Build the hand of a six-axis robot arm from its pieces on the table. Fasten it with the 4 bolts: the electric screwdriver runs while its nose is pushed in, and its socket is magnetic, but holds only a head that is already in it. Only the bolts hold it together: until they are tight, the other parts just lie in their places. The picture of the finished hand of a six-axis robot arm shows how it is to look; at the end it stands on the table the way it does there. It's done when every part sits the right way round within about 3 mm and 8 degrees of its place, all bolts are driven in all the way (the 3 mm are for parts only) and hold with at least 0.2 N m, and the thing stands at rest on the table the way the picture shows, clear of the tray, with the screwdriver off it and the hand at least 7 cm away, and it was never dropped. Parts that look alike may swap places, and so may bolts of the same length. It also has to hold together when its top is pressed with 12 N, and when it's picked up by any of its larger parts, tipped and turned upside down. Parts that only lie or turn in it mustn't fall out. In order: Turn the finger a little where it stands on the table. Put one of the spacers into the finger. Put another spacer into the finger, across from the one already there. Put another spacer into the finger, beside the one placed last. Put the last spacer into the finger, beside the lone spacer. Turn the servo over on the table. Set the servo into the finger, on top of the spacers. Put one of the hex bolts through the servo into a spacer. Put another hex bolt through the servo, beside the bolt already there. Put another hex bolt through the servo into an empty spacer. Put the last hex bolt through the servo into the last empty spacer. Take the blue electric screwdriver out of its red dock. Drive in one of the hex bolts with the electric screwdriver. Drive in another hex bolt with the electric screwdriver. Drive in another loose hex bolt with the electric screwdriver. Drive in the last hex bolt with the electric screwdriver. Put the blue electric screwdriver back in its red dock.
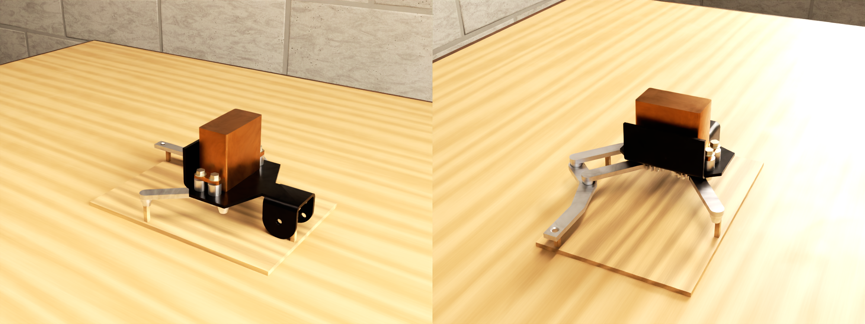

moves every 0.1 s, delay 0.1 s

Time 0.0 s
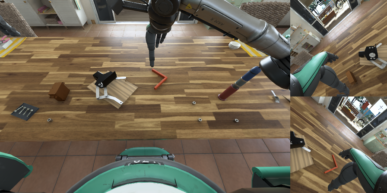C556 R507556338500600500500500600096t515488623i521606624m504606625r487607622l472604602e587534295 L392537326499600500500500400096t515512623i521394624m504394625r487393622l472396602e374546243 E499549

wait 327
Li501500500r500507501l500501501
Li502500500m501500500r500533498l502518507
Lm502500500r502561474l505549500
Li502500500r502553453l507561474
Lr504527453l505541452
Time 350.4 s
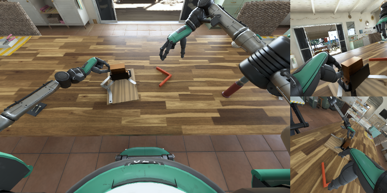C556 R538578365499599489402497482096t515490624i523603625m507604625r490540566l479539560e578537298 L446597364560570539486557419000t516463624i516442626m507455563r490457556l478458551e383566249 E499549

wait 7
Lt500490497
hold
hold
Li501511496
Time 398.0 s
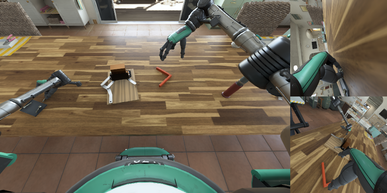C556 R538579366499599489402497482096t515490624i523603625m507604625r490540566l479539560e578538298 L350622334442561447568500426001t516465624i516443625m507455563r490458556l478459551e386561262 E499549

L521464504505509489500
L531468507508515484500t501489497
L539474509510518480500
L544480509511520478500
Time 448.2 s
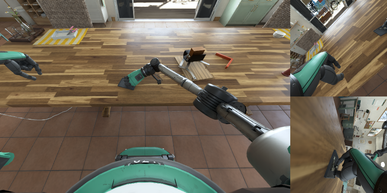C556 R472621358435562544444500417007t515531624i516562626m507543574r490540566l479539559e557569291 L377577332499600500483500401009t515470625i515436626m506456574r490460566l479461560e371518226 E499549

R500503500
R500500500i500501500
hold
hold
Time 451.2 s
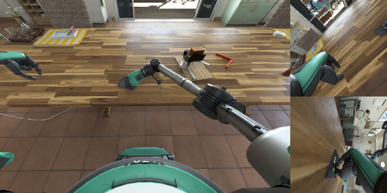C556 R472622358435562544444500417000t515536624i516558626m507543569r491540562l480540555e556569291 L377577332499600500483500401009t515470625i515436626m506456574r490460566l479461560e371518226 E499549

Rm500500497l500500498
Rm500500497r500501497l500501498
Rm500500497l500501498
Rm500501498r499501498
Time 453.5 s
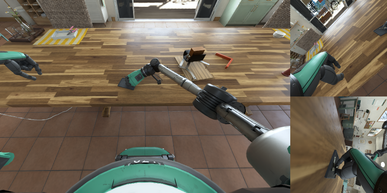C556 R472621358435562544444500417000t516536624i516558626m507545563r490543556l478542551e557569291 L377577332499600500483500401009t515470625i515436626m506456574r490460566l479461560e371518226 E499549

R500466500
R501458500
R501455500
R500456500500499500500e512484507
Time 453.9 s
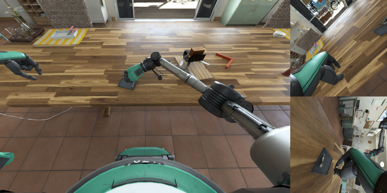C556 R472609358435562544444500417000t516536624i516558626m507545563r490543556l478542551e562566292 L377577332499600500483500401009t515470625i515436626m506456574r490460566l479461560e371518226 E499549

R500459500
R500466500500499501500
R500475500500499501500
R499486500
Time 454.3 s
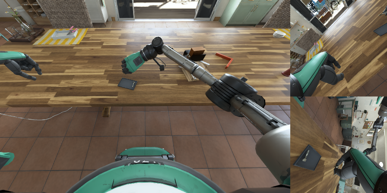C556 R473593359435562544445501417000t516536624i516558626m507545563r490543556l478542551e566561294 L377577332499600500483500401009t515470625i515436626m506456574r490460566l479461560e371518226 E499549

R499493500
hold
hold
hold
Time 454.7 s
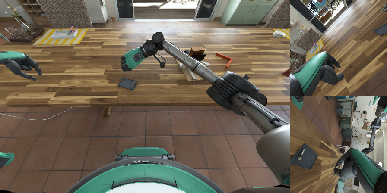C556 R472589359434562543445500416000t516536624i516558626m507545563r490543556l478542551e566560295 L377577332499600500483500401009t515470625i515436626m506456574r490460566l479461560e371518226 E499549

hold
B501499500
B503494500
B507485500
B511475500
B515467500
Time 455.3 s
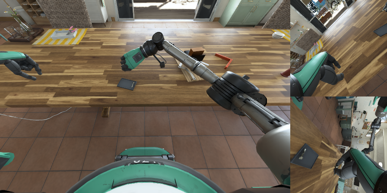C556 R473589359434562543445501416000t516536624i516558626m507545563r490543556l478542551e567560295 L377578333500600500483500401009t515470625i515436626m506456574r490460566l479461560e373518226 E499549

B519459500
B522452500
B525445500
B527440500
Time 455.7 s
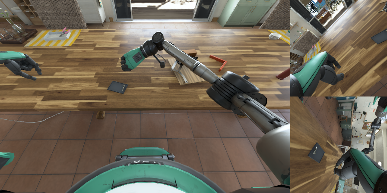C556 R472589359434562543445500416000t516536624i516558626m507545563r490543556l478542551e566560295 L377578332500600500483500401009t515470625i515436626m506456574r490460566l479461560e372518226 E499549

B529436500
B530434500
B531433500
R500500500 B531433500
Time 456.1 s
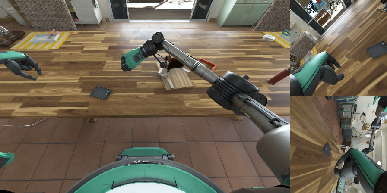C556 R472589359434562543445500416000t516536624i516558626m507545563r490543556l478542551e566560295 L377577332499600500483500401009t515470625i515436626m506456574r490460566l479461560e371518226 E499549

B530434500
B529437500
B527442499
B524448499
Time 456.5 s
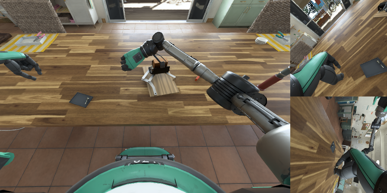C556 R472589359434562543445500416000t516536624i516558626m507545563r490543556l478542551e566560295 L377577332499600500483500401009t515470625i515436626m506456574r490460566l479461560e371518225 E499549

B521454500
B517462500
B514470500
B510479500
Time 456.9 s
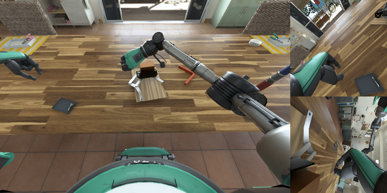C556 R472589358434562543445500416000t516536624i516558626m507545563r490543556l478542551e565560294 L377577332499600500483500401009t515470625i515436626m506456574r490460566l479461560e371518225 E499549

B506488500
hold
hold
hold
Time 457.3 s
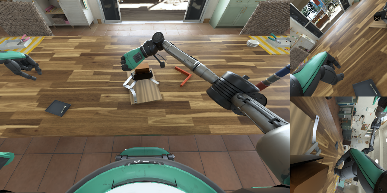C556 R472589358434562543445500416000t516536624i516558626m507545563r490543556l478542551e565560294 L377577332499600500483500401009t515470625i515436626m506456574r490460566l479461560e371518225 E499549

hold
hold
hold
hold
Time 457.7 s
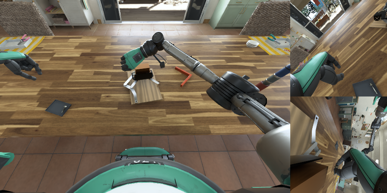C556 R472589359434562543445500416000t516536624i516558626m507545563r490543556l478542551e566560295 L377577332499600500483500401009t515470625i515436626m506456574r490460566l479461560e371518226 E499549

hold
hold
hold
hold
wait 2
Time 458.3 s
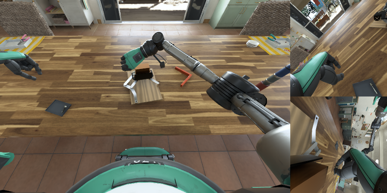C556 R472589359434562543445500416000t516536624i516558626m507545563r490543556l478542551e566560295 L377577332499600500483500401009t515470625i515436626m506456574r490460566l479461560e371518226 E499549

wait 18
R503497501497502501500
R507493502493505501500
R514487504487508502500
R521481506481512504500
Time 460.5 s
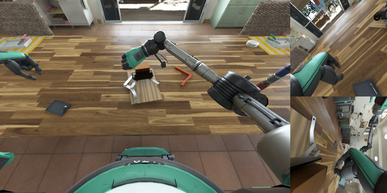C556 R474588359435564542442494419000t516536624i516558626m507545563r490543556l478542551e567560295 L377577332499600500483500401009t515470625i515436626m506456574r490460566l479461560e371518226 E499549

R526479508477515505500
R527480508475516505500
R527482508475516505500
R527486509475516505500e518497496
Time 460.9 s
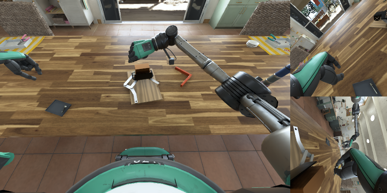C556 R484580362439572533428467439000t516536624i516558626m507545563r490543556l478542551e572559294 L377577332499600500483500401009t515470625i515436626m506456574r490460566l479461560e371518226 E499549

R527489509475516505500
R528493508475516505500
R528496508475516505500
R528499509475517505500
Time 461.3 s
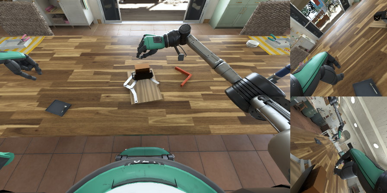C556 R496576364439577520421445472000t516536624i516557626m507545563r490543556l478542551e580558291 L377577332499600500483500401009t515470625i515436626m506456574r490460566l479461560e371518226 E499549

R528502509475517505500
R528505509475516505500
R528509509475516505500e515500492
R528512509475516505500
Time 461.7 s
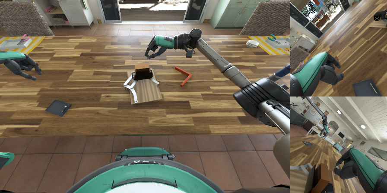C556 R507578368437577507424437512000t516536624i516557626m507545563r490543556l478542551e586560288 L377577332499600500483500401009t515470625i515436626m506456574r490460566l479461560e371518226 E499549

R527516509475516505500
R524522508476516505500
R515526505480513503500
R501528501488508502500
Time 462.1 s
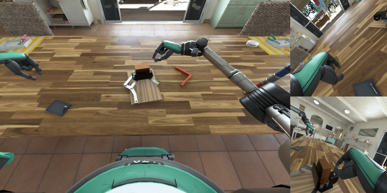C556 R517585370432573495435442550000t516536624i516557626m507545563r490543556l478542551e591561284 L377578332499600500483500401009t515470625i515436626m506456574r490460566l479461560e371518226 E499549

R491525499495504501500
R488521498
R491513499
R496506499
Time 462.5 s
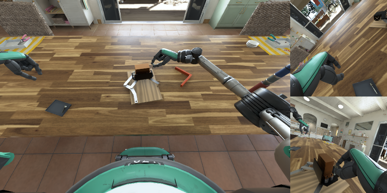C556 R514595370430571493439445557000t516536624i516557626m507545563r490543556l478542551e589565283 L377578332499600500483500401009t515470625i515436626m506456574r490460566l479461560e371518226 E499549

hold
hold
hold
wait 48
R498500499499504500500e507498497
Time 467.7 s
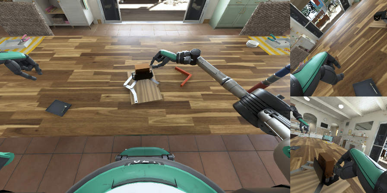C556 R514595370430572494439445557000t516536624i516557626m507545563r490543556l478542551e588566283 L377578332499600500483500401009t515470625i515436626m506456574r490460566l479461560e371518226 E499549

R497500499499509500500
R496500498499513499500
R495501497499515500500
R494500497499515500500
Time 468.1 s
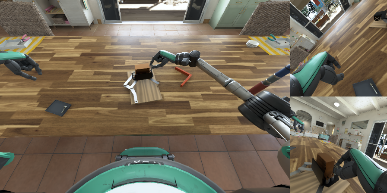C556 R512596370430572500445446564000t516536624i516557626m507545563r490543556l478542551e592566280 L377578332499600500483500401009t515470625i515436626m506456574r490460566l479461560e371518226 E499549

R495501497499514500500
R496501498500510500500
R498503499500506500500
hold
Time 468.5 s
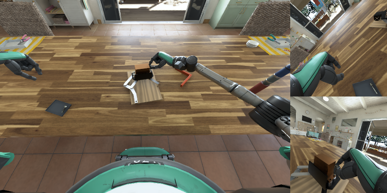C556 R510596369432572512458447574000t516536624i516557626m507545563r490543556l478542551e598565276 L377578333499600500483500401009t515470625i515436626m506456574r490460566l479461560e371518226 E499549

hold
hold
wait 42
R500501500
hold
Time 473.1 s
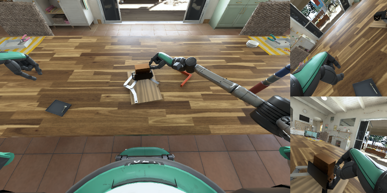C556 R510597370432572513459447575000t516536624i516557626m507545563r490543556l478542551e598565276 L377578332499600500483500401009t515470625i515436626m506456574r490460566l479461560e371518226 E499549

R500501500
R500501500
hold
R500501499
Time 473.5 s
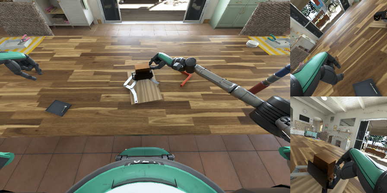C556 R510597370432572513459447575000t516536624i516557626m507545563r490543556l478542551e598565276 L377578332499600500483500401009t515470625i515436626m506456574r490460566l479461560e371518226 E499549

R500501499
hold
R500501500
hold
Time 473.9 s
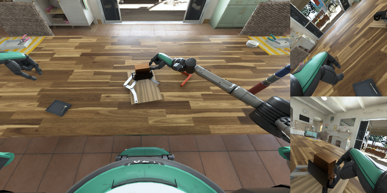C556 R510598369432572514459447575000t516536624i516557626m507545563r490543556l478542551e598566276 L377578332499600500483500401009t515470625i515436626m506456574r490460566l479461560e371518226 E499549

R500501500
R500501500
R500502500
R500502500
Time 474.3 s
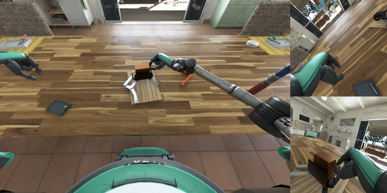C556 R510598370432572513459447574000t516536624i516557626m507545563r490543556l478542551e597566276 L377578332499600500483500401009t515470625i515436626m506456574r490460566l479461560e371518226 E499549

R500502500
R500503500
R500503500
R500503500
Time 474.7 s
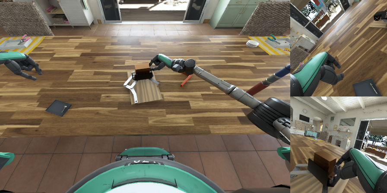C556 R510600370432572513459447575000t516536624i516557626m507545563r490543556l478542551e597567275 L377578332499600500483500401009t515470625i515436626m506456574r490460566l479461560e371518226 E499549

hold
hold
R500498500
hold
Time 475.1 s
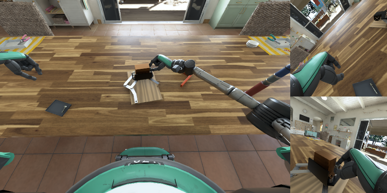C556 R510600370432572513459447575000t516536625i516557626m507545563r490543556l478542551e596567275 L377578332499600500483500401009t515470625i515436626m506456574r490460566l479461560e371518226 E499549

R500499500
hold
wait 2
R500500499t500505498i500495498
Rt499500500i500499500
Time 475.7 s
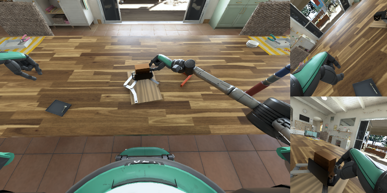C556 R510600370432572513459447575000t516536625i516557626m507545563r490543556l478542551e597567275 L377578332499600500483500401009t515470625i515436626m506456574r490460566l479461560e371518226 E499549

R501501499t500499500i500501500
R501501498t500497500i500503500
Rt501497500i500503500
Rt501497500i500504500
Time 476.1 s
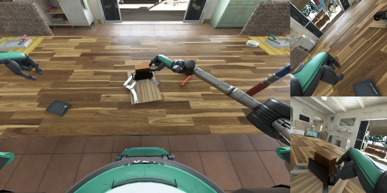C556 R510600369432572513459447574002t515534624i516558626m507545563r490543556l479542550e597568275 L377578332499600500483500401009t515470625i515436626m506456574r490460566l479461560e371518226 E499549

Rt500496500i499505500m500499504r500498504l500498503
Rt499498500m500498507r500499505l500498504
Ri499502500m500498507r500499505l500499506
Rm500500506r500499505l500499505
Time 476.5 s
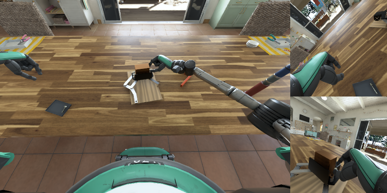C556 R510600369432572513459447575008t516530624i515564626m507543567r490542559l479540553e597568275 L377578332499600500483500401009t515470625i515436626m506456574r490460566l479461560e371518226 E499549

Ri500499500r500499505l500499504
hold
Rm499500502
Rm499500502l500500501
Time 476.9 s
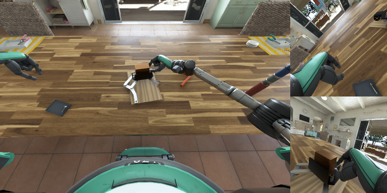C556 R510600369432572513459447575008t515530624i515563626m506543573r490541565l479539559e597568275 L377578332499600500483500401009t515470625i515436626m506456574r490460566l479461560e371518226 E499549

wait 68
R502499500 L500500499500499500500
R507497501 L501505496499494501500
R514492502 L503511493499488503500
R520483503 L505517488498481505500
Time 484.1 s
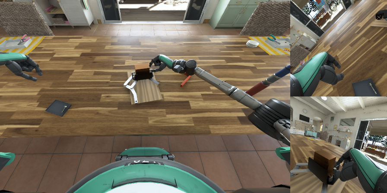C556 R512600369432572514459447575008t515530624i515563626m506543574r490541566l479539560e598567274 L377579332498600499488499401009t515470625i515436626m506456574r490460566l479461560e371517225 E499549

R525474502500500499500e517482498 L507521484498475506500t500499500i500501500
R532470495500499494500 L508524482497472506500
R536471485499497489500 L508524483498471506500i500501499
R539477475498496483500 L507524484498470507500
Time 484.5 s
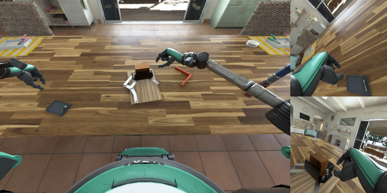C556 R523590368436576513456450574008t515530624i515563626m506543574r490541566l479539560e604560273 L380588325492599494523496403008t515469625i515437626m506456574r490460566l479461560e372513224 E499549

R540482469497496480500 L507525483498470507500
R541486465497496478500 L507527483497470507500
R540488464496496478500 L507529483497471507500
R540489465496496478500 L506535486497475506500
